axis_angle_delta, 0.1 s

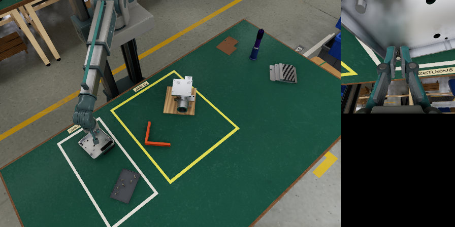R 490 -440 31, -25 8 -97, -19 -98 -3, 7. Base. Camera 1283 -489 1185, -45 31 -84, 62 78 -5

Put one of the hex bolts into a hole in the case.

position: 0.1 0.1 -0.3; rotation: 0.07 -0.99 -0.13 0.1; gripper: 0.0
base: 0.0 0.0 0.0
